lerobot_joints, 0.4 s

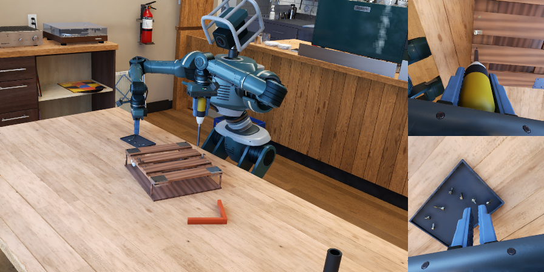R joints 74 68 -87 126 -102 84 87, 352 -265 39, 1 0 -100, -48 -88 0, 10. L joints 109 45 -82 121 -67 100 -32, 338 146 251, -1 -1 -100, 92 -38 0, 35. Torso joints 302. Base. Camera 1506 1363 803, -65 -66 -36, -73 68 8
{"right_j1.pos": 74.4, "right_j2.pos": 68.2, "right_j3.pos": -87.3, "right_j4.pos": 126.4, "right_j5.pos": -101.9, "right_j6.pos": 83.7, "right_j7.pos": 87.0, "right_grip.pos": 9, "left_j1.pos": 108.5, "left_j2.pos": 44.7, "left_j3.pos": -81.5, "left_j4.pos": 121.5, "left_j5.pos": -66.6, "left_j6.pos": 100.4, "left_j7.pos": -32.2, "left_grip.pos": 32, "t1.pos": 302.3, "forward.pos": 0.0, "left.pos": 0.0, "turn_left.pos": 0.0}

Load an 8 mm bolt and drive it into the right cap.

{"right_j1.pos": 72.4, "right_j2.pos": 67.6, "right_j3.pos": -88.2, "right_j4.pos": 125.8, "right_j5.pos": -104.2, "right_j6.pos": 82.1, "right_j7.pos": 89.2, "right_grip.pos": 9, "left_j1.pos": 107.0, "left_j2.pos": 44.9, "left_j3.pos": -82.4, "left_j4.pos": 122.7, "left_j5.pos": -68.5, "left_j6.pos": 99.1, "left_j7.pos": -31.8, "left_grip.pos": 0, "t1.pos": 302.4, "forward.pos": 0.1, "left.pos": 0.0, "turn_left.pos": 0.0}
